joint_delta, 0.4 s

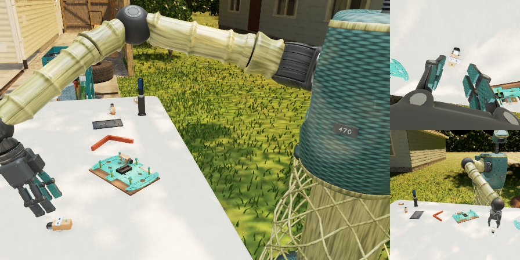R joints 113 50 35 71 -46 -78 -139, 765 -542 97, -29 23 -93, -64 -76 2, 50. Torso joints 633. Base. Camera 983 182 599, -68 -61 -40, -68 73 3

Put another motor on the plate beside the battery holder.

R491498497499496521504500 B500500500
